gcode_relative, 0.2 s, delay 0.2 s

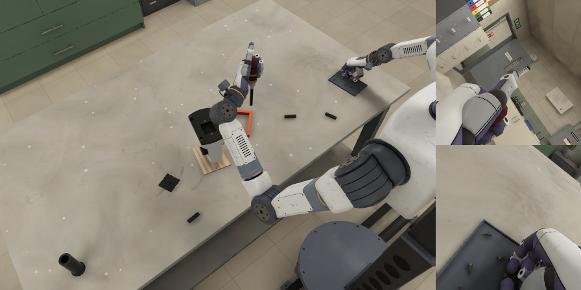R 558 -450 -2, 1 11 -99, 99 14 2, 1, tips 18 36 106, 18 59 107, 6 44 74, -10 40 66, -21 39 60. L 533 90 422, -34 -93 16, -94 33 -11, 0, tips 66 -95 79, 22 -42 80, 5 -41 77, -12 -37 73, -29 -47 75. Base. Camera -72 686 1165, 49 -30 -81, -59 -80 -6

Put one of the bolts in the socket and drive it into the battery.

T1 G91 G1 X0.2 Y0.0 Z-0.4 A0.0 B0.0 C0.0 S0.0
T1 M100 (thumb) 0.0 1.6 -1.0
T1 M100 (index) 0.5 -1.6 -0.8
T1 M100 (middle) 0.0 0.0 -1.5
T1 M100 (ring) 0.0 0.0 -1.0
T1 M100 (little) 0.0 0.0 -1.5
